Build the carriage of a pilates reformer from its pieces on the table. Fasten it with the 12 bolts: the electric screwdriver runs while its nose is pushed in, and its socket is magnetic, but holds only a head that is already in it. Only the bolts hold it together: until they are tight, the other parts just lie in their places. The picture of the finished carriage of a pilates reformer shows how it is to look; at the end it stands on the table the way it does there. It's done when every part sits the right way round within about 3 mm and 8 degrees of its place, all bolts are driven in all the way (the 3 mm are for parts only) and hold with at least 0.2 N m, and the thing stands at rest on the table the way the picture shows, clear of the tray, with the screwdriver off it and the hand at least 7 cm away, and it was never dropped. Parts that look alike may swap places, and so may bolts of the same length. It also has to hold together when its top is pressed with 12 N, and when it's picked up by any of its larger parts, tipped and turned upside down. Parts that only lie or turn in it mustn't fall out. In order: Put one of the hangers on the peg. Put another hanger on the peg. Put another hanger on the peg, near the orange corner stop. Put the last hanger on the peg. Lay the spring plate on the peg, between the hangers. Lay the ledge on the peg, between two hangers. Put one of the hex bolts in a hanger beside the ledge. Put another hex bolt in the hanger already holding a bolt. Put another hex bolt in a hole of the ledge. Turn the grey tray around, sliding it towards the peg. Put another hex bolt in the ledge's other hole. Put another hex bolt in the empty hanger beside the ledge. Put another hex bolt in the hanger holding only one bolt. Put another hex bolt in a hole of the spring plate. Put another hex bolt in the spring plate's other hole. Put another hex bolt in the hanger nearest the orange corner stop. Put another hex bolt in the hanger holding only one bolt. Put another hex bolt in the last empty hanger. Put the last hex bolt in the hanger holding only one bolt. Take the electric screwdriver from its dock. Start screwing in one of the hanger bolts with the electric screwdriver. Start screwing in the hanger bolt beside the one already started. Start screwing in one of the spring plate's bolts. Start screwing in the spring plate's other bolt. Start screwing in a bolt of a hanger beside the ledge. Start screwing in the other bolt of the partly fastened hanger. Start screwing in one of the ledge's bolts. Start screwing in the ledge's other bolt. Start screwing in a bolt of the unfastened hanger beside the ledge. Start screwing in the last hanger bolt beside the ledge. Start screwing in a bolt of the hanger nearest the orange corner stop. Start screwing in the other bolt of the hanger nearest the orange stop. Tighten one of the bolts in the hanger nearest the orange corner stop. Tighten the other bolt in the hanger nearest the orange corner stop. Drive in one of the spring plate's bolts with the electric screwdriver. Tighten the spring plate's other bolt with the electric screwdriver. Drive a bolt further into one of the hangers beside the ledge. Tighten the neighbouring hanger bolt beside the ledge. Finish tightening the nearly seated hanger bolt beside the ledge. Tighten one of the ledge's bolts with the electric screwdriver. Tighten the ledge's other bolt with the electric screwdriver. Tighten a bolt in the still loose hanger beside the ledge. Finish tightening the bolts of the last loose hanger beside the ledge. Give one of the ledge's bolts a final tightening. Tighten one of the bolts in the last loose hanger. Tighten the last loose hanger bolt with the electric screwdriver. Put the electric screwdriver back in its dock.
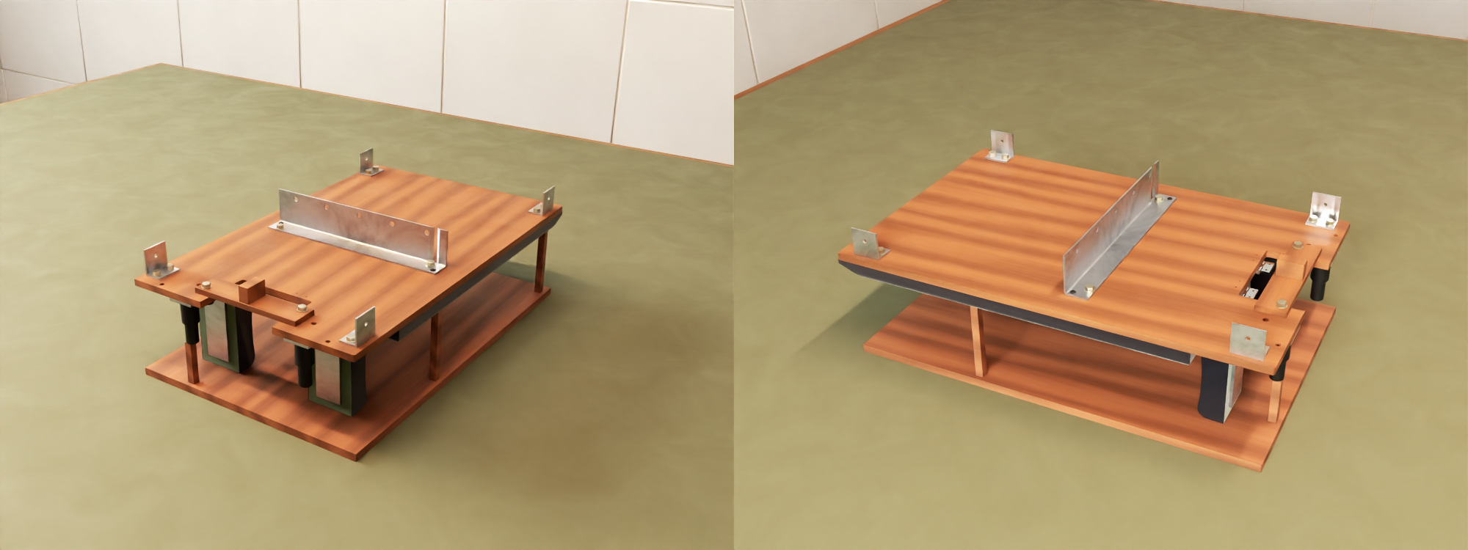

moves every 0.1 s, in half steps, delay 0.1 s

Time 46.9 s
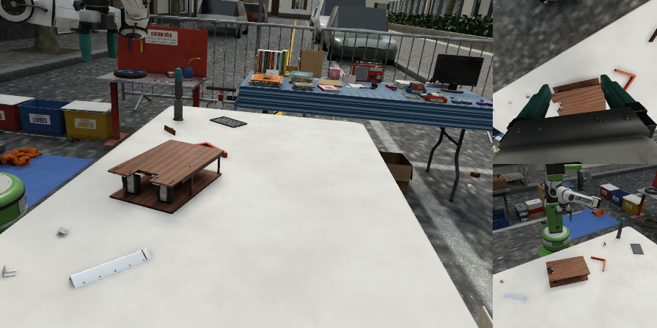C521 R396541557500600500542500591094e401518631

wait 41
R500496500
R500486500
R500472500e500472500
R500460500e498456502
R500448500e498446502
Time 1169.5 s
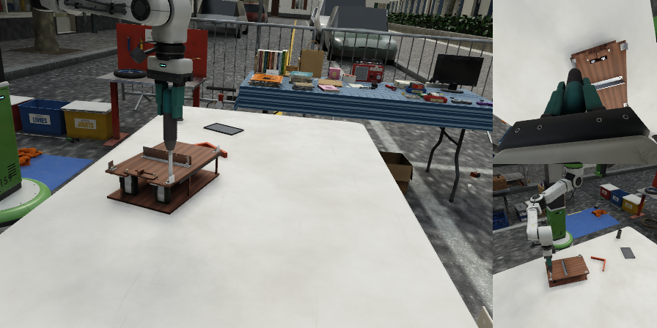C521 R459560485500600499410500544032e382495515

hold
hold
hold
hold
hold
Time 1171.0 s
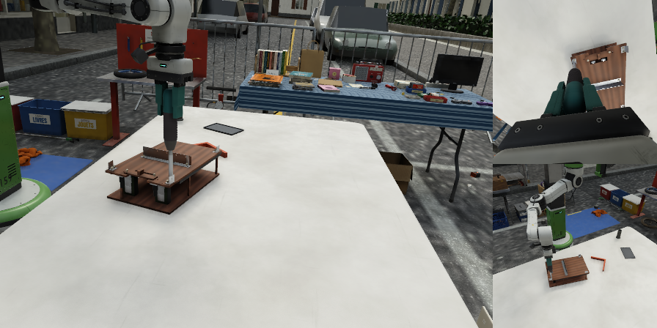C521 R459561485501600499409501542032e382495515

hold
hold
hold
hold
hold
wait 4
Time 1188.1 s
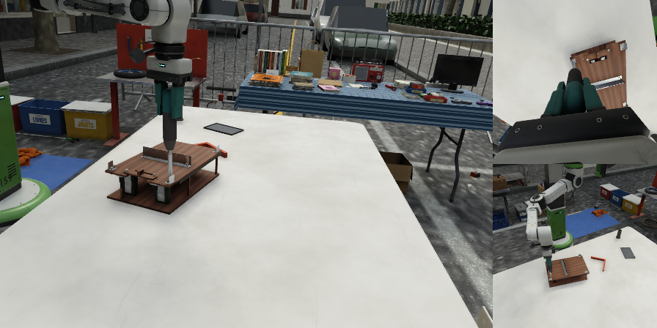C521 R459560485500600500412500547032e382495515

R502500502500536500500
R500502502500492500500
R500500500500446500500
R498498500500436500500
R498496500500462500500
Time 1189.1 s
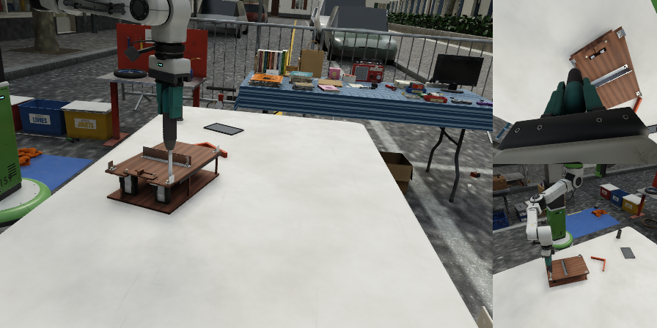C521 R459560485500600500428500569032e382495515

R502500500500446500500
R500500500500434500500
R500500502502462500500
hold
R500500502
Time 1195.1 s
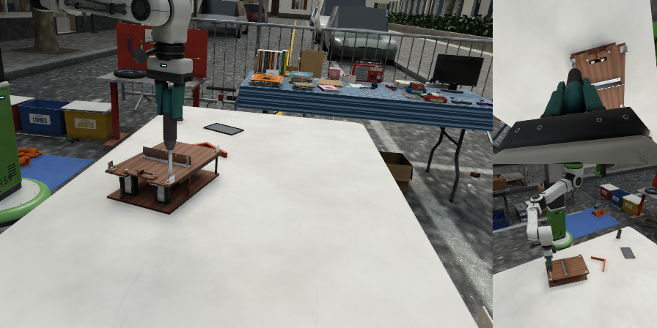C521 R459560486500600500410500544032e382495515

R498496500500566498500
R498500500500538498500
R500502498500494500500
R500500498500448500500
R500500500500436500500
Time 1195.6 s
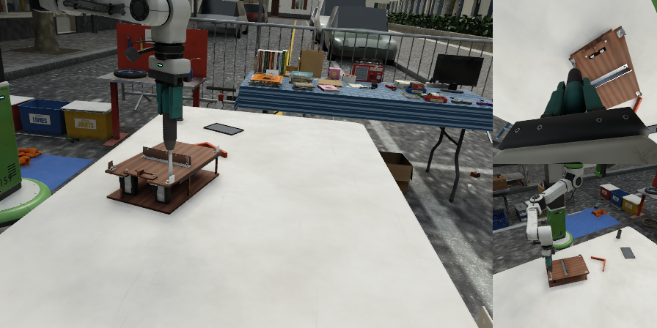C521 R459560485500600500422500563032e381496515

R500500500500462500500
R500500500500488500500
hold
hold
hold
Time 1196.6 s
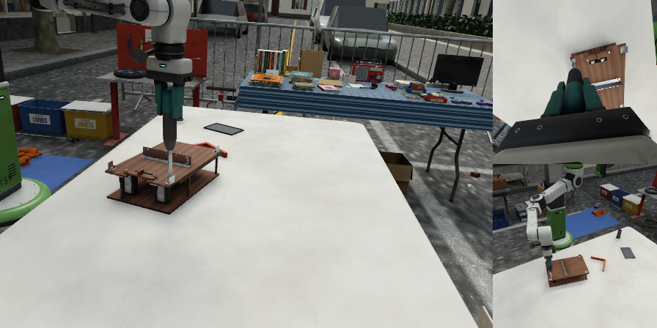C521 R459561485500600500409500542032e381495515

hold
hold
hold
hold
hold
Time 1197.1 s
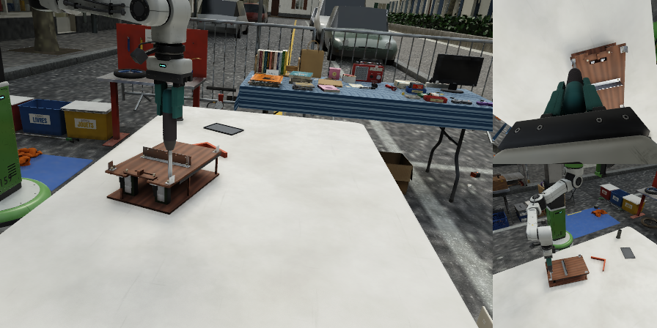C521 R459561485500600500409500542032e381495515

hold
hold
hold
hold
hold
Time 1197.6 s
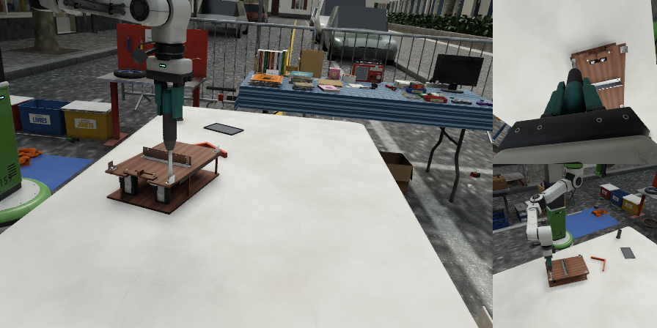C521 R459561485500600500409500542032e381495515

hold
hold
hold
hold
hold
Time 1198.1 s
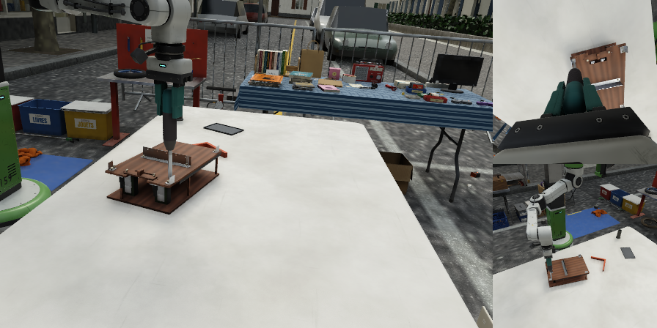C521 R459561485500600500409500542032e381495515

hold
hold
hold
R500496502
R500494502
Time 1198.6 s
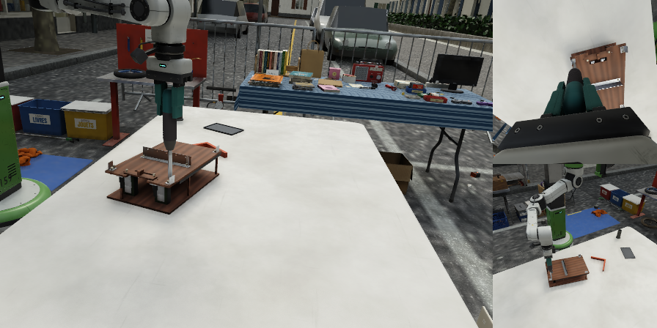C521 R459561485500600500409500542032e381495515

R500486500
R500478500
R498476502
R499480504
R501486504
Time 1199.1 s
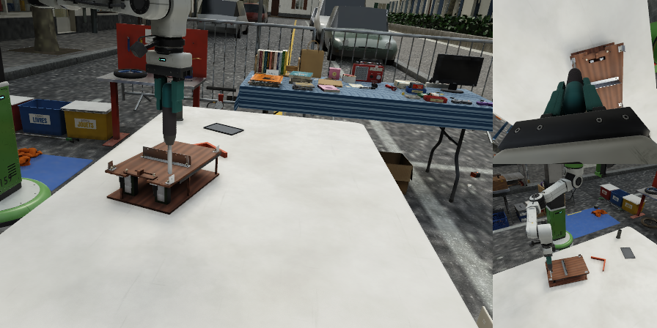C521 R458557486500600500409500542032e381493514

R505492507
R507496509
R507496507
hold
R500498500
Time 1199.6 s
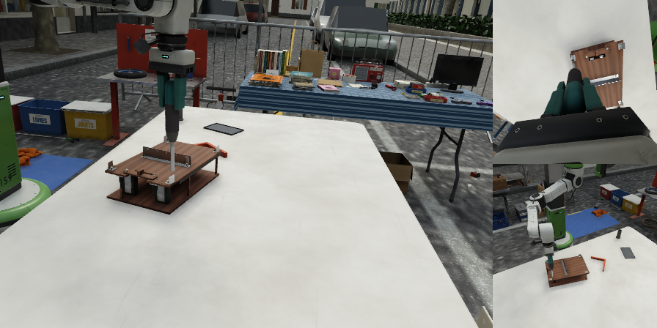C521 R460556487500600500409500542032e382493514

hold
hold
hold
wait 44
R490498498
R479498494
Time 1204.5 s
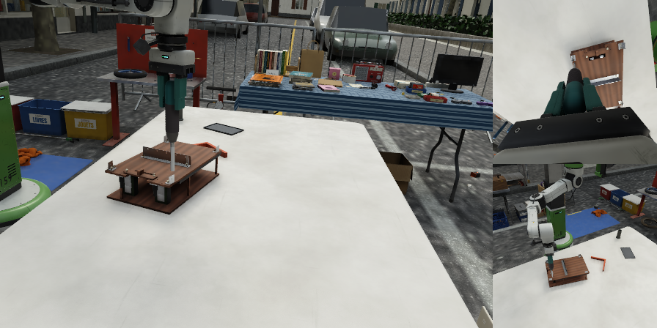C521 R460556487500600500409500542032e382493514

R479504492
R490510498
R498512502
R500512500
R502512498
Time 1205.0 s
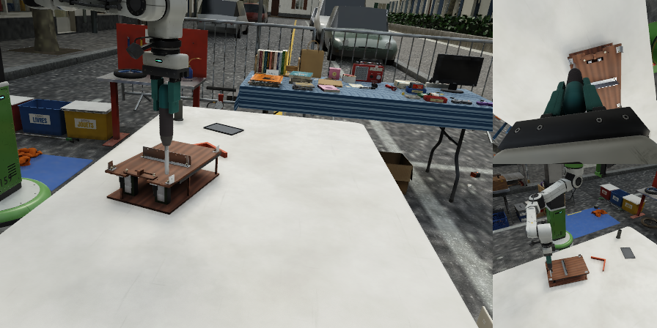C521 R456558486500600500409500542032e378494514

R504512499
R502510500
R500506500
R498504500
R498504500
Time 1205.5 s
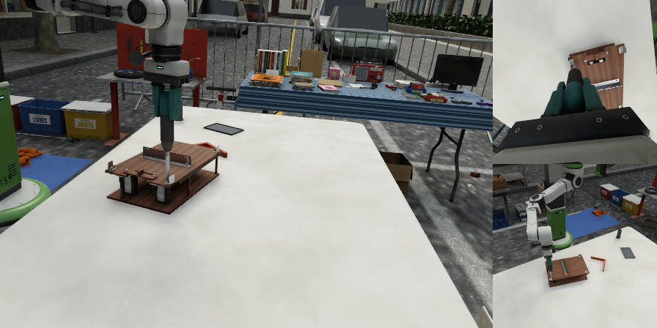C521 R457562486500600500409500542032e379496514

hold
R500500500
hold
hold
R500498500
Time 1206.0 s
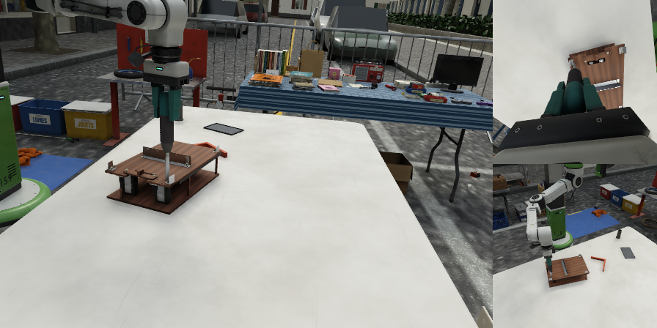C521 R457562486500600500409500542032e379496514

R500494500
hold
hold
hold
hold
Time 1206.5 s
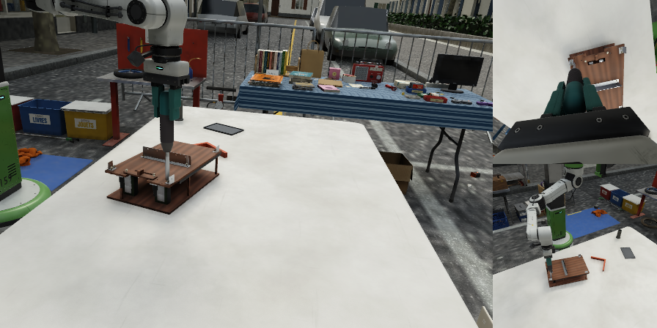C521 R457562486500600500409500542032e379496514

hold
hold
hold
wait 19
R498492502
R498484502
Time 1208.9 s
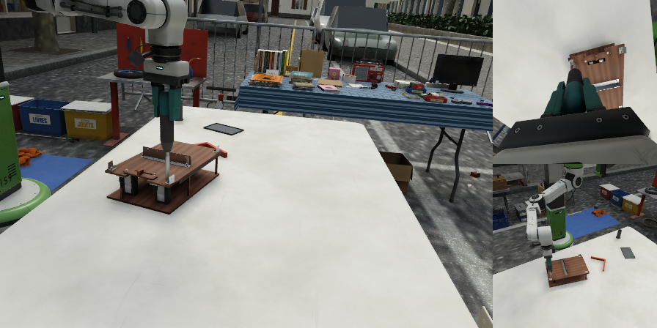C521 R457562486500600500409500542032e379496514

R498478500
R498472500
R502472502
R507480505
R513488506
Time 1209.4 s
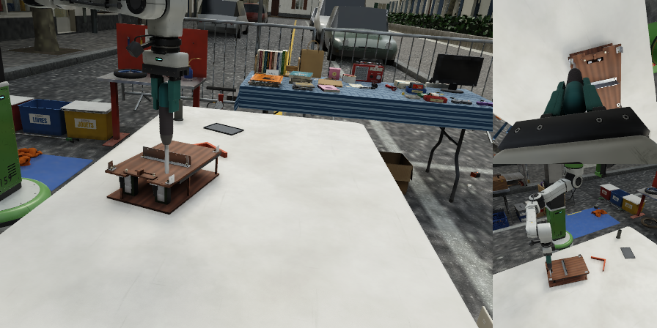C521 R457557486500600500409500542032e379493514

R515494507
R511496506
R506498503
hold
hold
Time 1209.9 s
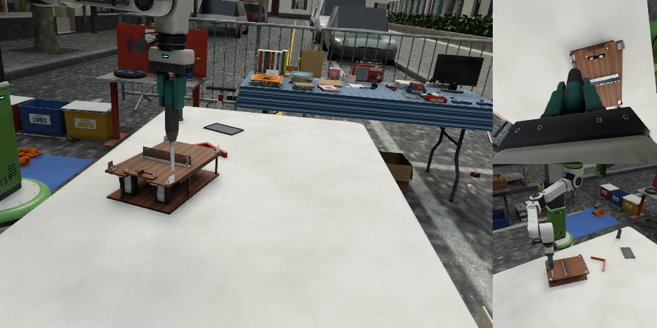C521 R459556488500600500409500542032e381493514

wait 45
R494498497
R485498493
R481502493
R489508496
R496512499
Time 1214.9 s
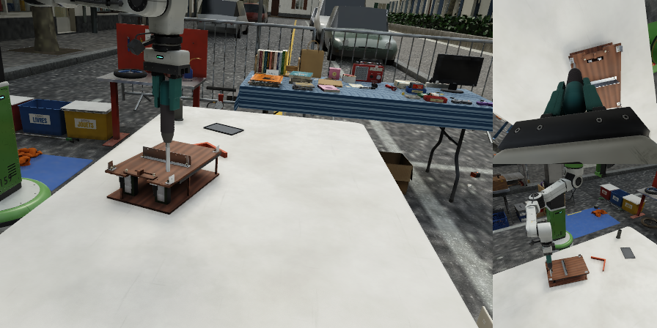C521 R457556486500600500409500542032e379493514

R500514500
R500514500
R502514500
R502510500
R500506500
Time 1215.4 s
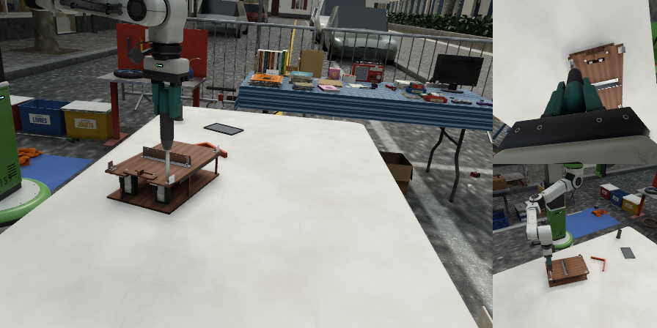C521 R457561486500600500409500542032e379495514

R500504500
R500504500
R500502500
hold
hold
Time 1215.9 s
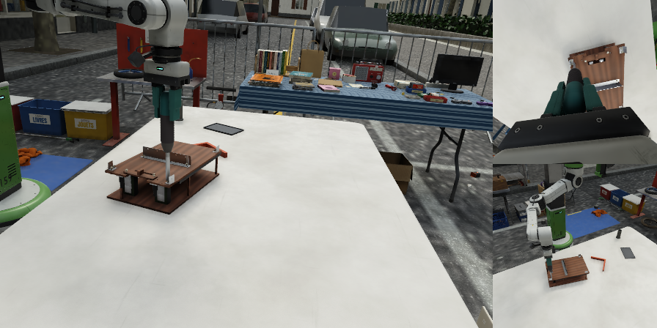C521 R457562486500600500409500542032e380496514

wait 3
R500498500
R500496500
R500494500
hold
R500494500
hold
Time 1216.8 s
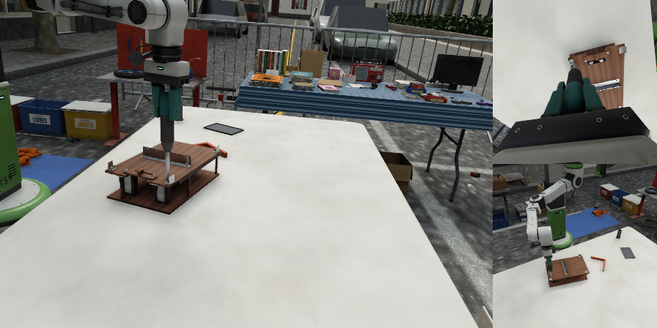C521 R457562486500600500409500542032e380496514

hold
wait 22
R498494500
R498486500
R498478502
R498472502
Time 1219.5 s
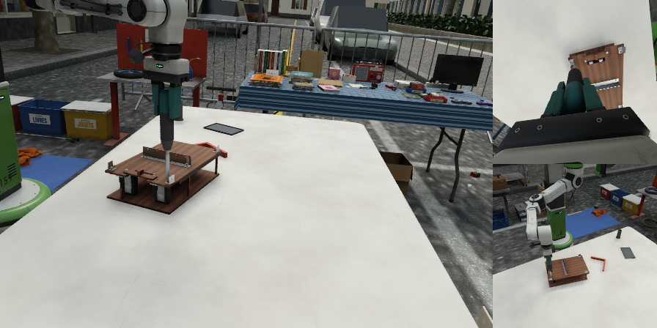C521 R457560486500600500409500542032e379495514

R502470502
R507478505
R513488506
R513494506
R511496504
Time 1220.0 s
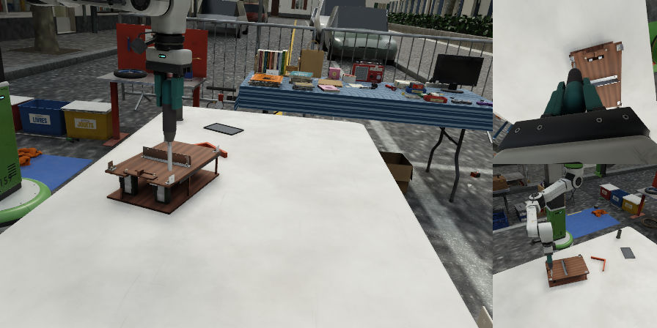C521 R459555487500600500409500542032e380492514

hold
hold
hold
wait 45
R498496500
R487498496
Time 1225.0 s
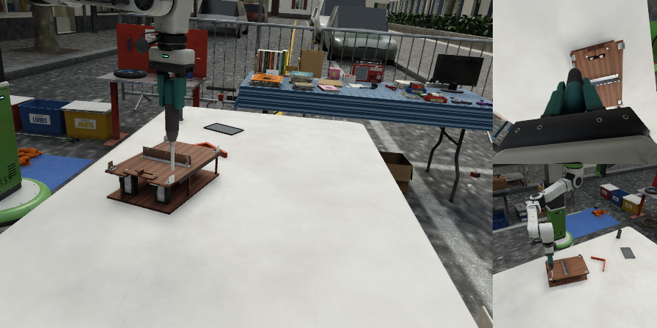C521 R460556487500600500409500542032e381492514

R477502492
R481508493
R494512497
R500514500500500502500
R502514500
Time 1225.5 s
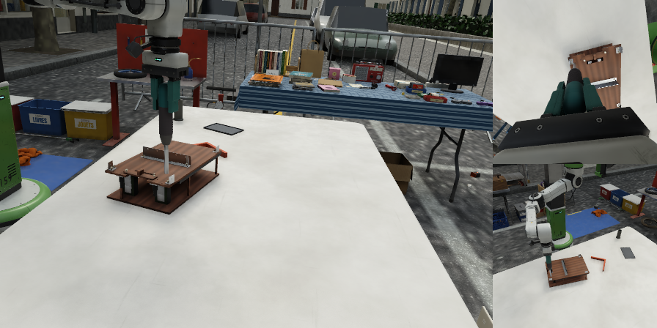C521 R456558486500600500409500542032e378493514

R502514500
R502514500
R502510500
R502504500
R500502500
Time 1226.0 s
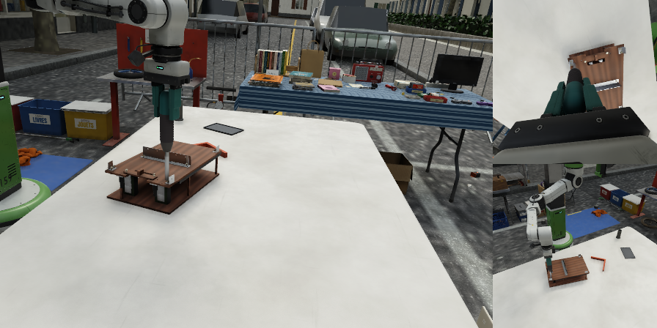C521 R457562486500600500409500542032e380495514

R498504502
hold
hold
R500500500
hold
